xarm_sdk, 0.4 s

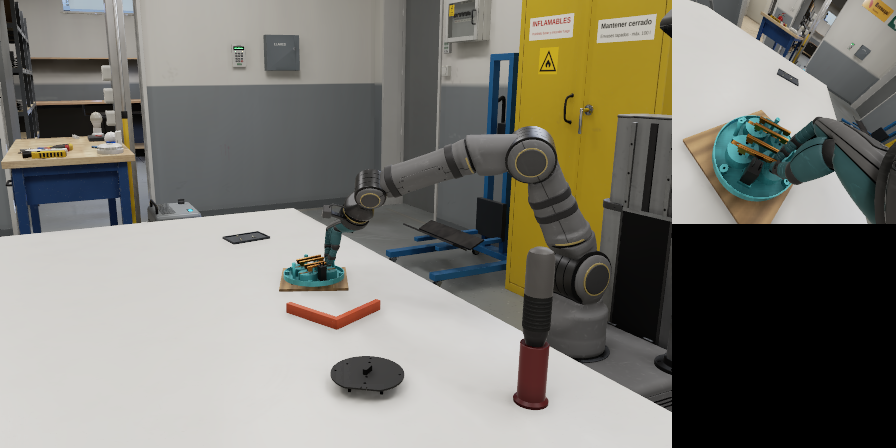R 444 -339 53, 24 -6 -97, -13 -99 2, 0, tips 13 33 104, 14 46 105, 6 38 54. Base. Camera 954 858 448, -39 -89 -23, -91 41 -1
arm.set_servo_cartesian([443.7, -339.1, 52.7, 178.7, -14.3, -7.4])
arm.set_gripper_position(0)
arm.move_thumb(12.8, 32.8, 104.1)
arm.move_index(13.8, 46.4, 105.0)
arm.move_middle(5.6, 37.8, 54.0)
base.move(0.0, 0.0, 0.0)

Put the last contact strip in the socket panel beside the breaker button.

arm.set_servo_cartesian([443.7, -338.2, 52.3, 179.1, -13.3, -6.6])
arm.move_thumb(14.6, 37.7, 102.9)
arm.move_index(14.4, 41.4, 103.3)
arm.move_middle(5.6, 37.8, 53.9)
